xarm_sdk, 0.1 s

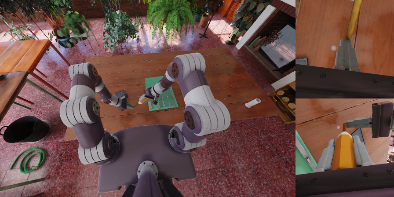R 370 -15 937, 1 63 -78, 0 78 63, 35. L 373 89 836, 0 -60 -80, -100 0 0, 0. Base. Camera 9 -7 1590, 49 -6 -87, -12 -99 0
right.set_servo_cartesian([370.3, -15.4, 937.2, 140.9, 0.4, 179.9])
right.set_gripper_position(315)
left.set_servo_cartesian([372.8, 89.2, 835.6, 179.8, -37.1, -89.9])
left.set_gripper_position(0)
base.move(0.0, 0.0, 0.0)

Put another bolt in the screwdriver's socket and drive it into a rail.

right.set_servo_cartesian([372.2, -14.5, 941.3, 139.7, 0.8, 179.5])
right.set_gripper_position(228)
left.set_servo_cartesian([371.4, 86.6, 838.9, 179.2, -36.5, -90.0])
base.move(0.0, 0.1, 0.0)
